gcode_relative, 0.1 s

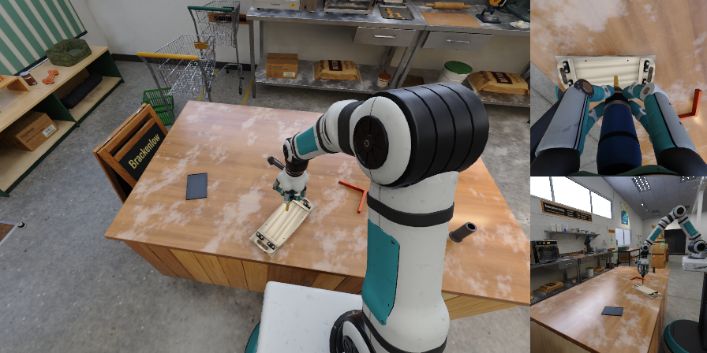R 511 177 185, 7 1 -100, 6 -100 -1, 28, tips 0 -24 146, 21 -6 146, 12 16 147, -12 17 147, -23 -6 146. Base. Camera 18 198 900, 61 9 -78, 15 -99 0

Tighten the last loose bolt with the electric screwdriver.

G91 G1 X-18.4 Y3.3 Z-1.6 A0.3 B0.4 C-0.5 S13.3
M100 (index) -1.0 0.9 -1.0
